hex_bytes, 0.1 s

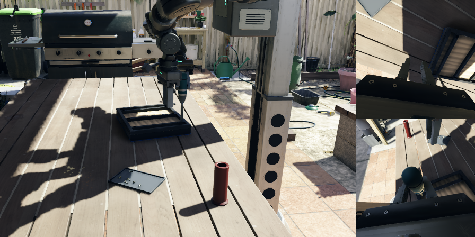R 24 348 1340, 13 64 -76, -99 0 -17, 36. L -30 362 1161, 0 100 0, -35 0 94, 28. Base. Camera 543, 1 34 94, 100 -2 0

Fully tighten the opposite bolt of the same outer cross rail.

83C8007CC800800800FF0800800800800800800BDD800800800
